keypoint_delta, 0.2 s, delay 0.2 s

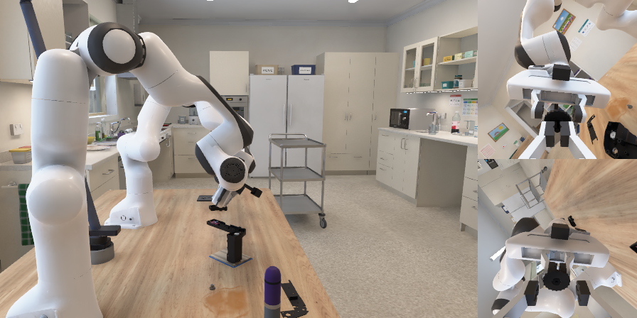R -25 271 1171, -3 32 95, -49 82 -29, 44. L -26 282 1206, 4 -34 -94, -58 76 -30, 6. Camera 524, 0 16 99, 100 0 0

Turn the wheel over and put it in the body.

R500501505499500501499500501 L500500500502497502497504499
